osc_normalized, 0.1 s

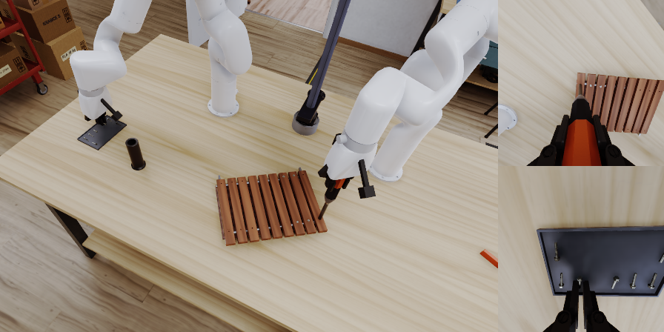R 369 -675 30, -5 -16 -99, 100 -7 -4, 6. L 400 176 238, 0 -1 -100, 66 -75 0, 31. Camera 958 134 887, -59 -21 -78, -42 90 8

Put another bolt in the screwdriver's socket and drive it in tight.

[0.000, 0.000, 0.000, 0.000, 0.000, 0.000, 1.00, 0.003, 0.004, 0.007, 0.000, 0.000, 0.000, 1.00]
